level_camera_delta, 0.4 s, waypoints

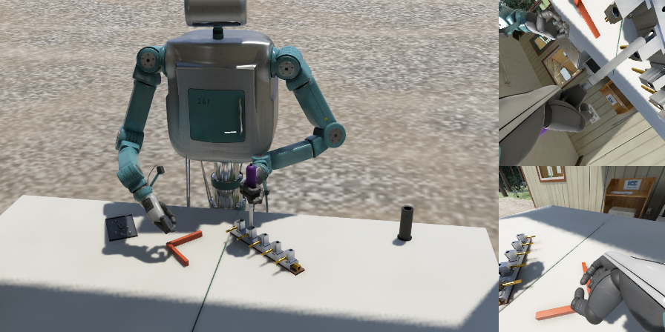R -259 1004 1645, 61 77 21, 10 19 -98, 2, tips 18 35 106, 18 60 108, 6 44 74. L 21 894 1628, 46 4 -89, 88 10 46, 0, tips 35 -64 103, 20 -37 68, 5 -37 67. Base. Camera 1841, -1 43 90, 100 2 0

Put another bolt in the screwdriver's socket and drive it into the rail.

R500500500500500500499t500500500i500500501m500500500 L500502500501500500500t499498499i501492490m500490491
